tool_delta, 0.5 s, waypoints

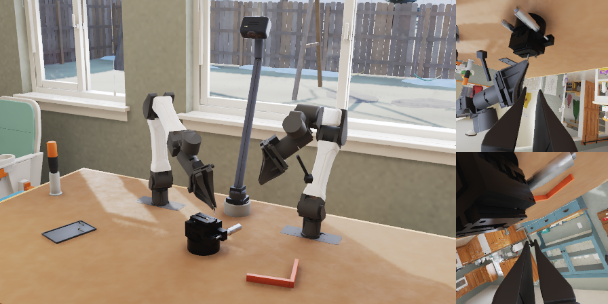R -35 582 1401, 51 46 -73, 86 -23 46, 8. L 115 493 1388, -79 61 -2, 3 0 -100, 17. Camera 728, 1 28 96, 100 -2 0

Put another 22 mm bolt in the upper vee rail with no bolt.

R506499504500500500496 L500500500500500500500
